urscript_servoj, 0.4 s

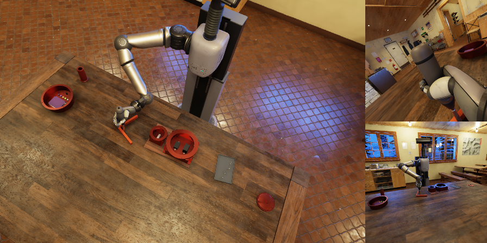R joints 89 54 52 115 -13 81 26, 566 -205 150, 93 31 -21, 31 -95 -1, 0, tips 14 41 100, 18 47 105, 4 46 104, -11 46 104. Torso joints 754. Base. Camera 977 258 1168, -50 -17 -85, -47 88 10
servoj([1.5598, 0.9490, 0.9078, 2.0094, -0.2286, 1.4195, 0.4624])
rq_move(255)
set_thumb([0.014, 0.041, 0.100])
set_index([0.018, 0.047, 0.105])
set_middle([0.004, 0.046, 0.104])
set_ring([-0.011, 0.046, 0.104])
set_torso([0.754])
set_base([0.000, 0.000, 0.0000])

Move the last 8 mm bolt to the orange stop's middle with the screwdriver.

servoj([1.6317, 0.9908, 0.9198, 2.0610, -0.1779, 1.3996, 0.4001])
set_thumb([0.017, 0.048, 0.097])
set_index([0.017, 0.038, 0.101])
set_base([0.000, 0.000, 0.0002])
